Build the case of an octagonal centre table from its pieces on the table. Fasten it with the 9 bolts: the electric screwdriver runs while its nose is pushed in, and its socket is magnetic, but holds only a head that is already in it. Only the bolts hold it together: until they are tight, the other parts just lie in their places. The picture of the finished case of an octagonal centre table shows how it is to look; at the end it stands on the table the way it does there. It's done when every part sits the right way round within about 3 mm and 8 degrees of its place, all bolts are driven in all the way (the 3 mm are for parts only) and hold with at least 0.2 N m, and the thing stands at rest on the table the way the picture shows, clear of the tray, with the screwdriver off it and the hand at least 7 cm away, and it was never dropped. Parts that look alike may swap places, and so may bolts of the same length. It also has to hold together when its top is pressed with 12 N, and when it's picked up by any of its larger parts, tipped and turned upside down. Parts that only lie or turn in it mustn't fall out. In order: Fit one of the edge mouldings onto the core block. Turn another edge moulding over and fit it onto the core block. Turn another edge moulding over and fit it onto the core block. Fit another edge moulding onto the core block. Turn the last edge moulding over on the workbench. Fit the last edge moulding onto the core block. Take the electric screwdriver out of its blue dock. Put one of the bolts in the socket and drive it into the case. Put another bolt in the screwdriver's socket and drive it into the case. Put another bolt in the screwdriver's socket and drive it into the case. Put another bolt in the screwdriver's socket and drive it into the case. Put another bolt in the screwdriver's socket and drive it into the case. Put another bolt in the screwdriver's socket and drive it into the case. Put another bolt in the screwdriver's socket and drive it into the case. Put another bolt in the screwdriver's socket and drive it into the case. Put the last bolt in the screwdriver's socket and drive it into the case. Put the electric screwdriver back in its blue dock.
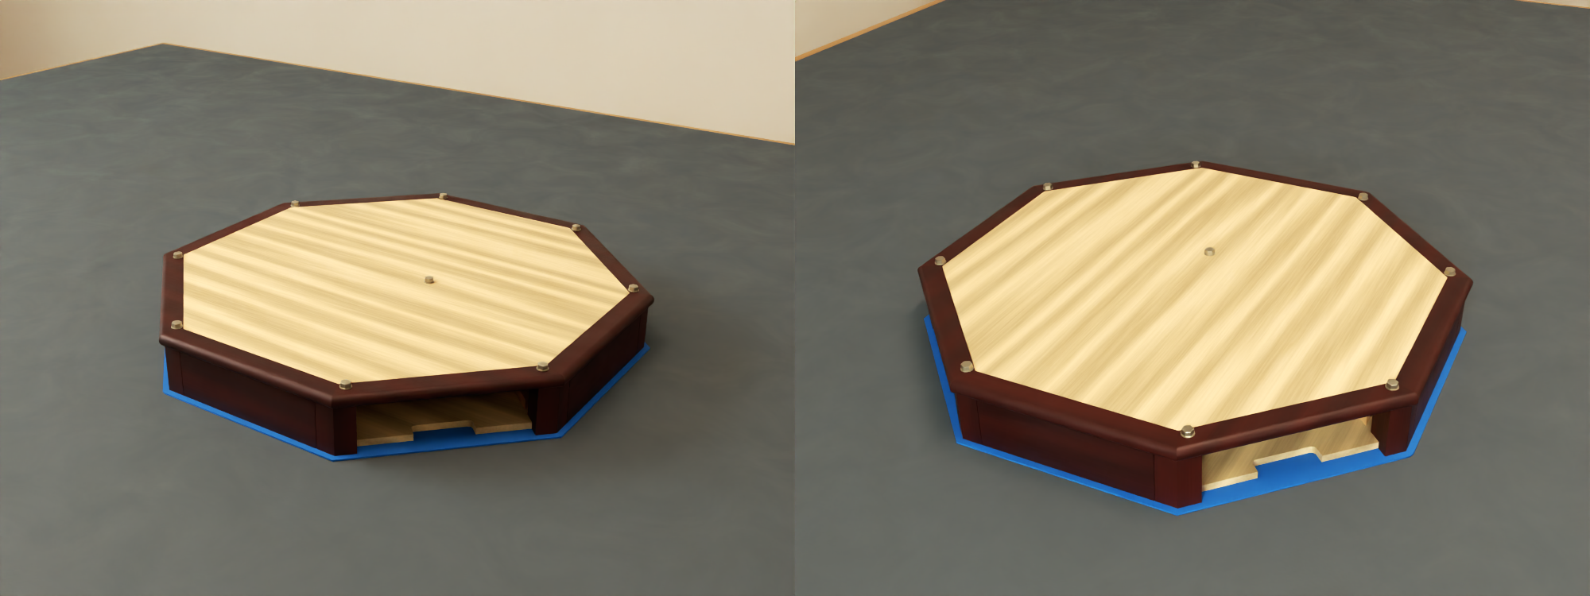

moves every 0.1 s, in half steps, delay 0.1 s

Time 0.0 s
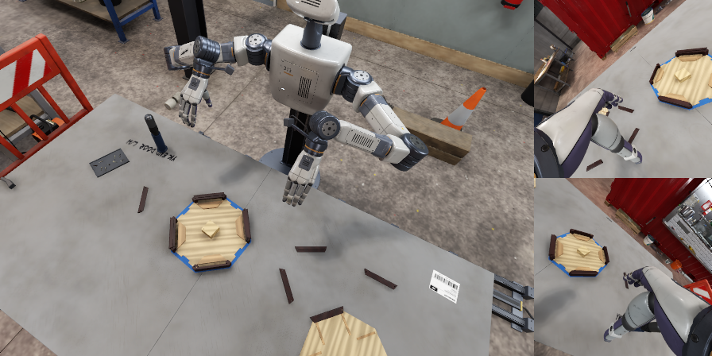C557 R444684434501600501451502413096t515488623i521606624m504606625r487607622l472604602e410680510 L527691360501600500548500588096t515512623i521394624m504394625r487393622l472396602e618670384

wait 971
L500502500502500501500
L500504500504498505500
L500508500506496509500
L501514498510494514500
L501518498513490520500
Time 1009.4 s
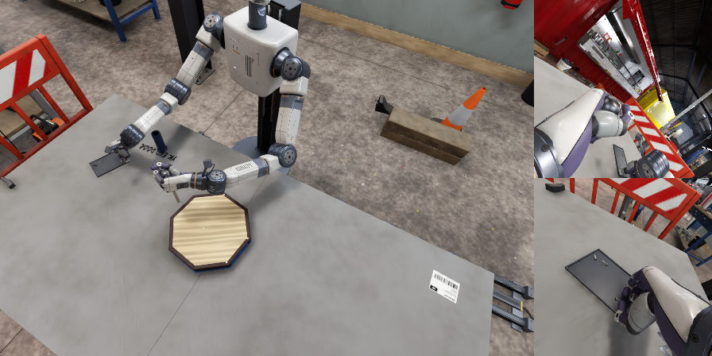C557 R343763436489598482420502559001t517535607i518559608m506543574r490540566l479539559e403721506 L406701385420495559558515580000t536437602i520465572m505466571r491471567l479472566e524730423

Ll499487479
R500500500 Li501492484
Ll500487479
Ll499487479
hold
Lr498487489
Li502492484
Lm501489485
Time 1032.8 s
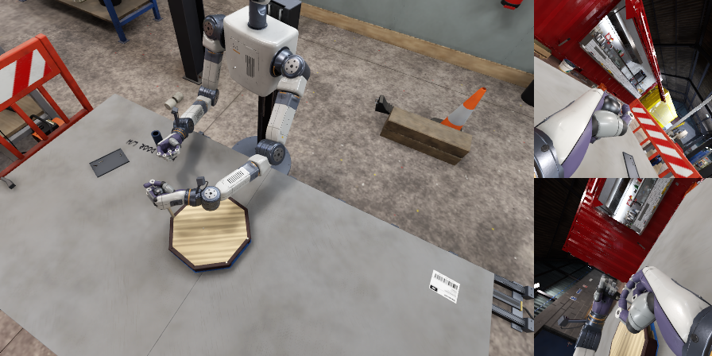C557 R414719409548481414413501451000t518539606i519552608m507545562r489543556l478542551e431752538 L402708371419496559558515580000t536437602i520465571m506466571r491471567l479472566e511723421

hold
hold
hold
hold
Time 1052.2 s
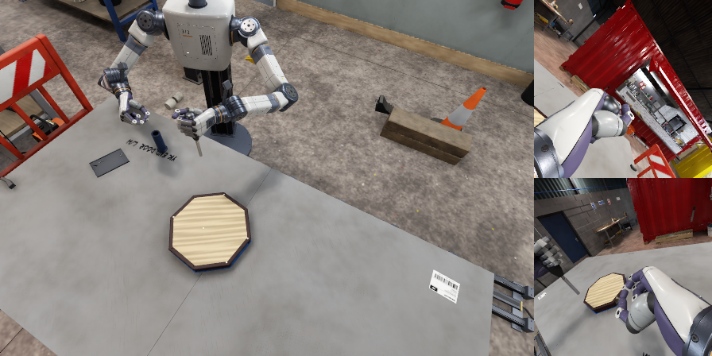C557 R391697433582549471470494405000t518539606i520551608m507545562r489543556l478542551e319725525 L427661404400495502501515599000t536437602i520465571m505466571r491471567l479472566e526705484

hold
Ri501497498 Lr499487489
hold
hold
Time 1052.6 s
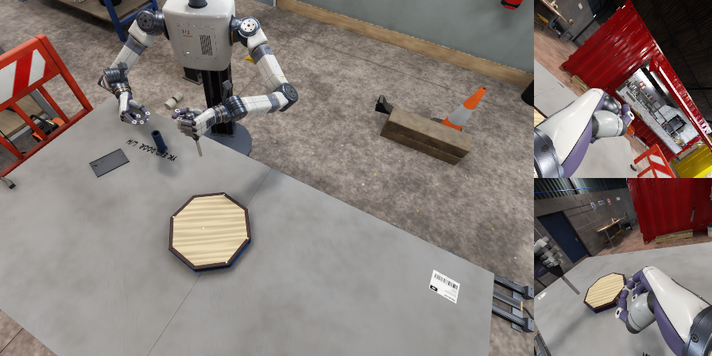C557 R391697433582549471470494405000t518539606i520551608m507545562r489543556l478542551e319725525 L427661404400495502501515599000t536437602i520465571m505466571r491471567l479472566e526705484

hold
R500500500498496492500 L499486502
R500502500500490478500 L495466504501502498500
R500504500499486468500 L485440512499510497500
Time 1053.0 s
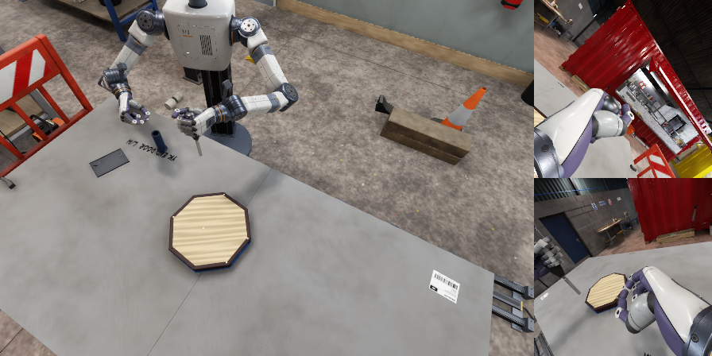C557 R392697433584546472471494404000t518539606i520551608m507545562r489543556l478542551e319726525 L427660404400495502501514599000t536437602i520465571m505466571r491471567l479472566e526704484

R500502500497484465500 L471418522498520499500
R501502498497484465500 L455412533498528499500
R501504498497484465500 L442416541501532498500
R501504498498484463500 L431434550501532498500
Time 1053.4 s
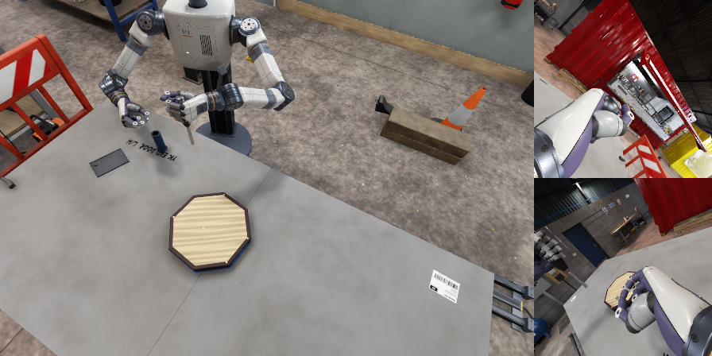C557 R392697433595525481481499402000t518539606i520551608m507545562r489543556l478542551e320729530 L420645410401495516515515598000t536437602i520465571m505466571r491471567l479472566e521699478

R501504498498484463500 L423452559500532500500
R501504498499484466500 L417468565498532499500r498488489
R503504499497484465500 L414472566498532499500
R504504498498484463500 L412472564499532497500e437482480
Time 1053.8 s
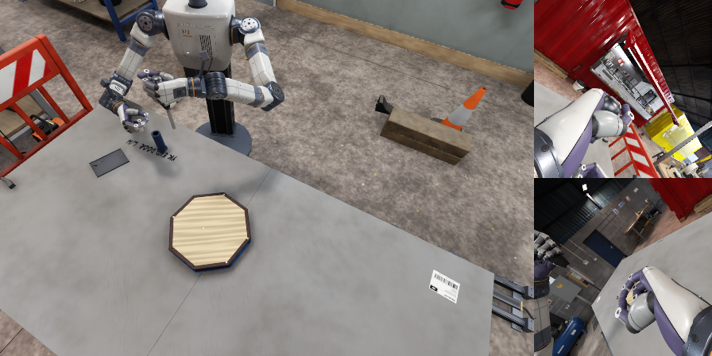C557 R393697433600501492492501400000t518539606i520551608m507545562r489543556l478542551e324734532 L405636422407495538536515592000t536437602i520465571m505466571r491471567l479472566e510695473

R506504499498484463500 L411474566501530498500
R503502499499488473500 L414472566500530500500
L416474567500530500500
L428478555498526499500
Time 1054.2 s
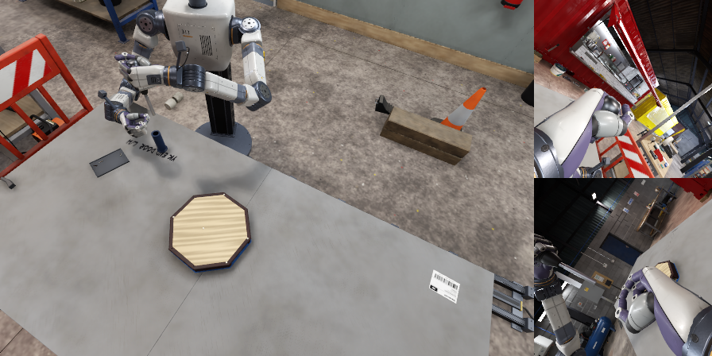C557 R394696433598479501502500400000t518539606i520551608m507545562r489543556l478542551e334741532 L388631436418494556555514582000t536437602i520465571m505466571r491471567l479472566e496692469

L447484541498518499500e456484495
L471490526498510499500m501489485
hold
hold
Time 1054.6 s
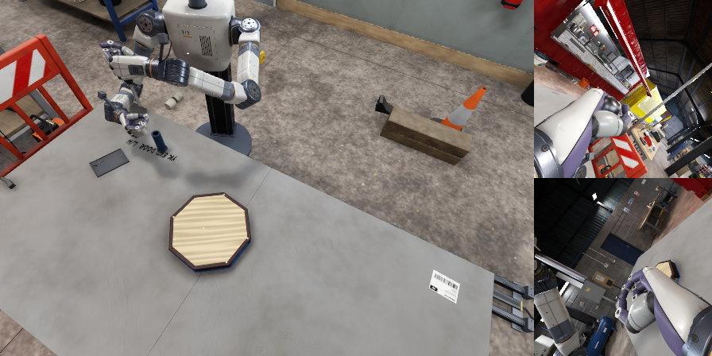C557 R393697433598479502502500400000t518539606i520551608m507545562r489543556l478542551e335742532 L379628444425494565564514575000t536437602i520465571m506466571r491471567l479472566e485689468

L500500500m500489485
hold
hold
hold
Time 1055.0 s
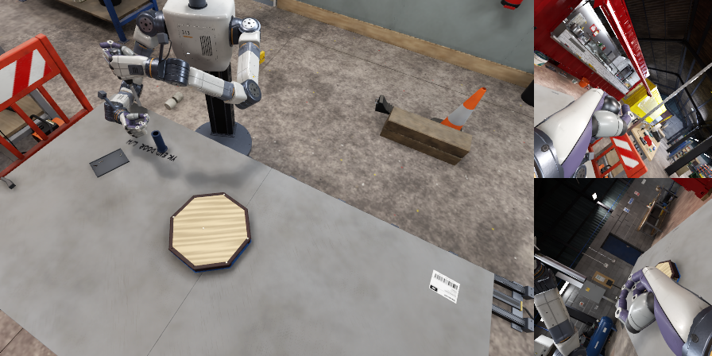C557 R393696433598479502502500400000t518539606i520551608m507545562r489543556l478542551e335742532 L379628444424494565564514575000t536437602i520465571m506466571r491471567l479472566e485689468

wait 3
Rt501504498
Ri500496497 Lm499489485
Ll499487481
hold
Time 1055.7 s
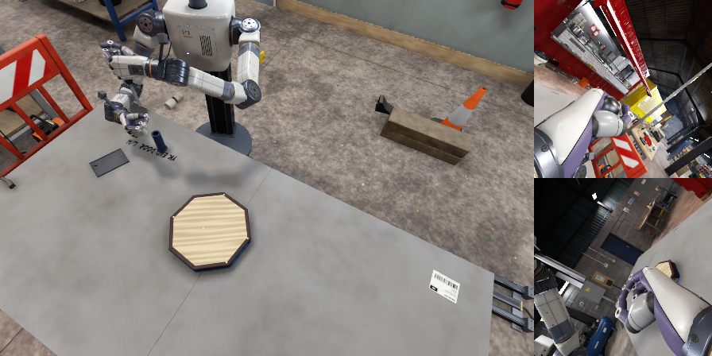C557 R393696433598479502502500400000t519539606i520551608m507545562r489543556l478542551e335742532 L379628444424494565564514575000t536437602i520465571m505466571r491471567l479472566e485689468

hold
Ri501497498 Lm500489485
hold
hold
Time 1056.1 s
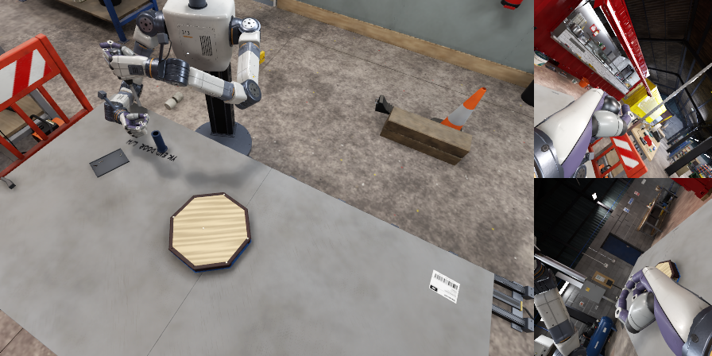C557 R393696433598479502502500400000t519539606i520551608m507545562r489543556l478542551e335742532 L379628444424494565564514575000t536437602i520465571m505466571r491471567l479472566e485689468

hold
Lr499488489
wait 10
Ll498488480
hold
hold
hold
Rt500504498
hold
Lr498488489l499488480
hold
hold
hold
hold
hold
hold
Lm501489485
hold
Ll500487480
Lm500489485
Lr499488489
hold
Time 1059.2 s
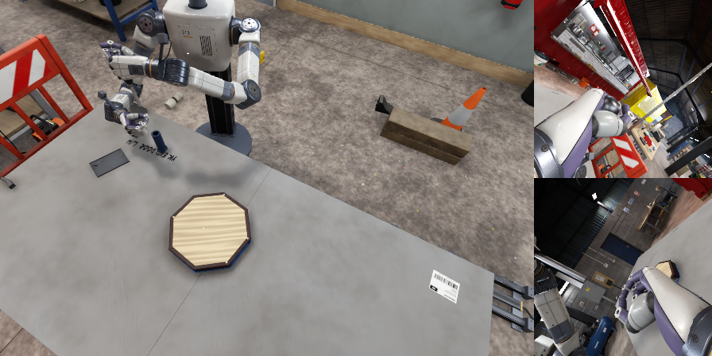C557 R393696433598479502502500400000t519539606i520551608m507545562r489543556l478542551e335742532 L379628444424494565564514575000t536437602i520465571m505466571r491471567l479472566e485689468

Ll499488480
hold
hold
hold
hold
Lm499489485
Ll498488480
hold
Li501492484
hold
Lm500489485r498488489
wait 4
Li502492484l499488480
hold
hold
hold
Lr499488489
Ll500487480
hold
hold
hold
Ll499488480
hold
R500500500500496500500 L501506503
R501500498500486500500 L503524502
R501500498498478499500 L503546502
R502500497498474499500 L503562499
R501500498498478499500 L502562501
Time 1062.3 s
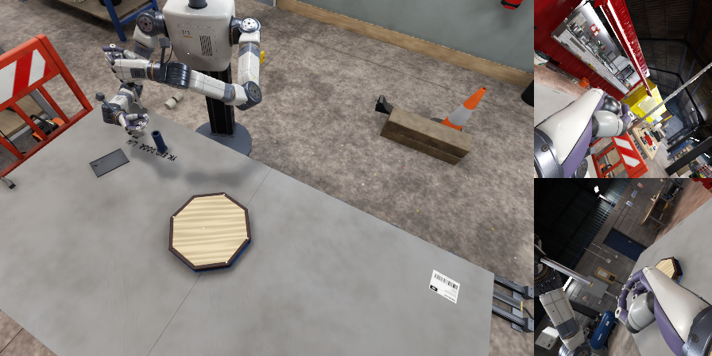C557 R393696433597479509510500400000t519539606i520551608m507545562r489543556l478542551e336741529 L379633445424494565564514575000t536437602i520465571m505466571r491471567l479472566e486693468

R500498500499486502500 L501552503l498488480
L501532506498502499500
L499514504
hold
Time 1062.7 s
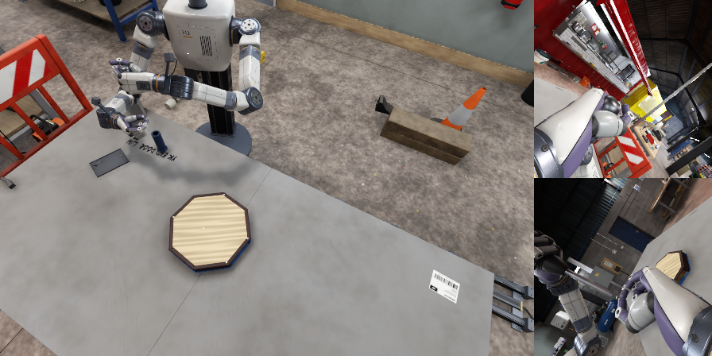C557 R394696433596479520520499402000t519539606i520551608m507545562r489543556l478542551e336739525 L379643445425494565564514575000t536437602i520465571m505466571r491471567l479472566e487700471

L500498500m501489485
Ll499488480
Lr498488489
Lm500489485
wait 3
Ll500487480
hold
Ll499488480
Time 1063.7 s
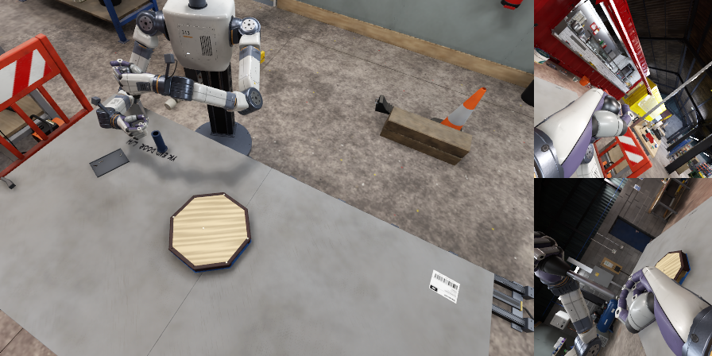C557 R394696433596479520520499402000t519539606i520551608m507545562r489543556l478542551e336739525 L379644445425494566565514575000t536437602i520465571m505466571r491471567l479472566e487701471

hold
Lm499489485
hold
hold
Lr499488489
Lm500489485
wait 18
Ri500497498 Lr498488489
hold
hold
hold
hold
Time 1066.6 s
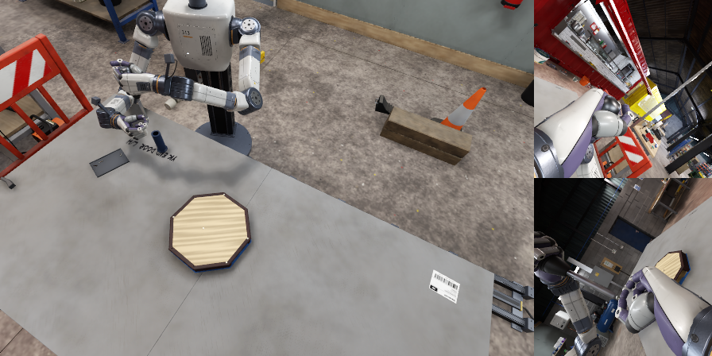C557 R394696433596479520520499402000t519539606i519551608m507545562r489543556l478542551e336739525 L379644445425494566565514575000t536437602i520465571m505466571r491471567l479472566e487701471

hold
Lm501489485
hold
hold
hold
Lm500489485r499488489
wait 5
Rt500504497
Lm499489485
hold
Rt500504498
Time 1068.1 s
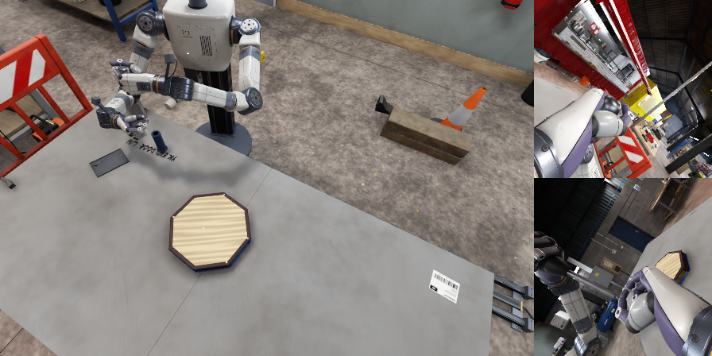C557 R394696433596479520520499402000t518539606i519551607m507545562r489543556l478542551e336739525 L379644445425494566565514575000t536437602i520465571m505466571r491471567l479472566e487701471

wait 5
Lr498488489
R500498500 Lm500489485
R502496501
R503494499
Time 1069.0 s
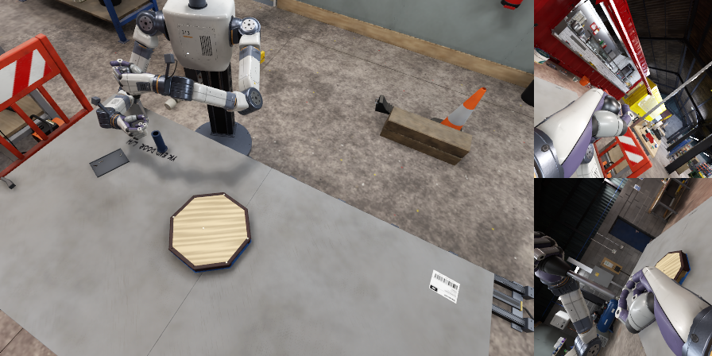C557 R394696433596479520520499402000t518539606i519551607m507545562r489543556l478542551e336739525 L379644445425494566565514575000t536437602i520465571m505466571r491471567l479472566e487701471

R503494499
R500494500
hold
R500496500
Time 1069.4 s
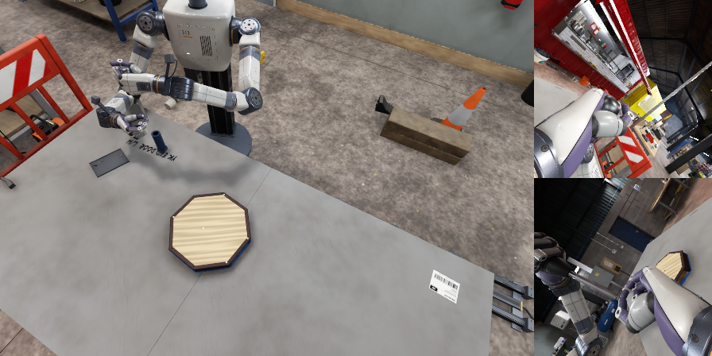C557 R394695433596479520520499402000t518539606i519551607m507545562r489543556l478542551e336739524 L379644445425494566565514575000t536437602i520465571m505466571r491471567l479472566e487701471

R503498499
hold
R502498501 Lr499488489
R499498504
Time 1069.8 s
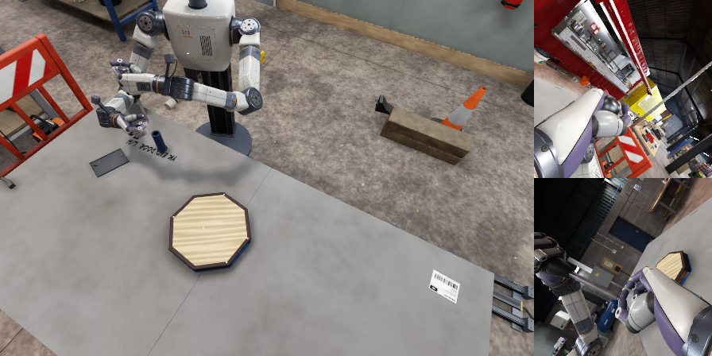C557 R394695433596479520520499402000t518539606i519551607m507545562r489543556l478542551e336739524 L379644445425494566565514575000t536437602i520465571m505466571r491471567l479472566e487701471

R497498505t500504498
R496500502
R496500499
R498500496
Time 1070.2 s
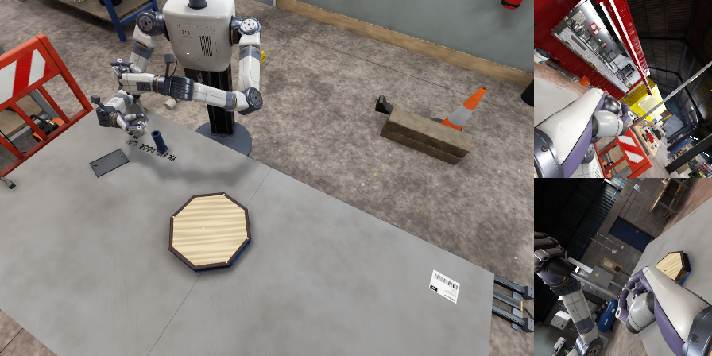C557 R394695434596479520520499402000t518540606i519552608m507545562r489543556l478542551e336739524 L379644445425495566565514575000t536437602i520465571m505466571r491471567l479472566e487701471

R502498497500496500500 Ll498488480
R504498498500492500500
R507498500500490500500
R506498502500490500500
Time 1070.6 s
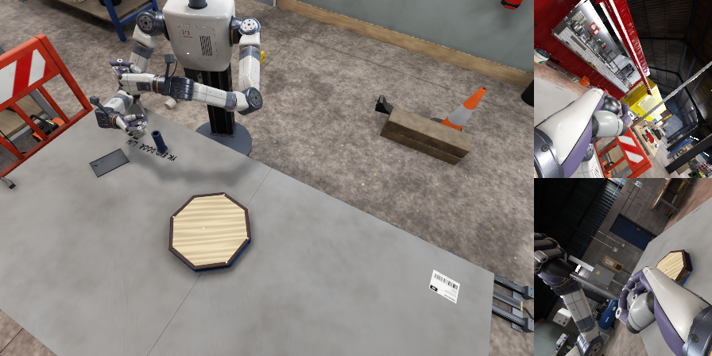C557 R394695433595479523523499403000t518540606i519552608m507545562r489543556l478542551e336738523 L380644445425495566565515575000t536437602i520465571m505466571r491471567l478472566e487701471

R504498505500492500500
R498498506 L499500502500500500500
R494498506500504500500 Lm501489485l499488479
R492498504500512500500 L500500500
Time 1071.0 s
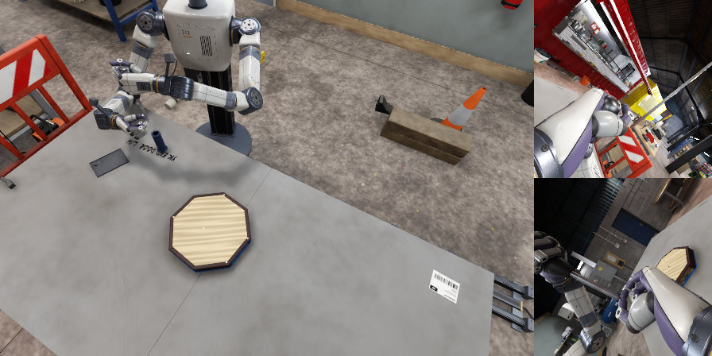C557 R394695434594479527527499404000t518540606i519552608m507545562r489543556l478542551e337737521 L379644445425495566565514575000t536437602i520465571m505466571r491471567l479472566e487700471

R496498499500518500500
R499498497500520500500 Lr498488489
R502500497500518500500
R504500498500514500500 Lm500489485
